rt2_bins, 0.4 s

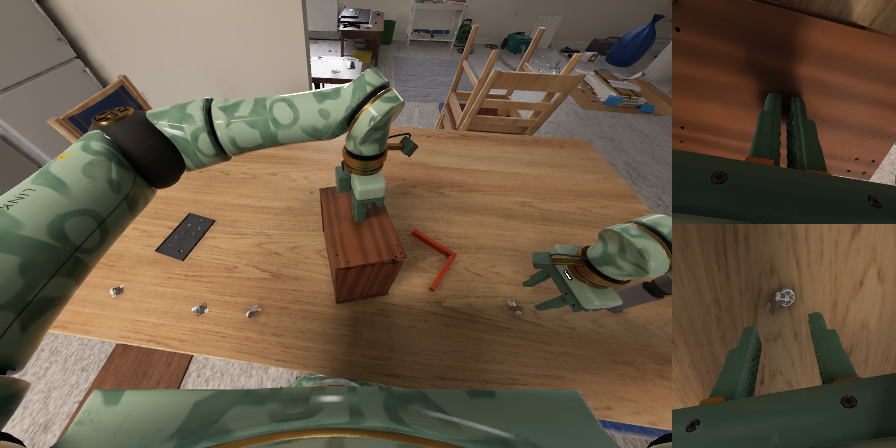R 317 -438 82, 1 1 -100, 100 4 1, 40. L 443 -47 206, -6 -1 -100, -98 -18 6, 7. Base. Head 0 54. Camera 154 0 566, 59 0 -81, 0 -100 0

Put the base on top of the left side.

0 128 128 128 128 128 128 162 128 127 125 130 121 128 255 128 128 128 128 128
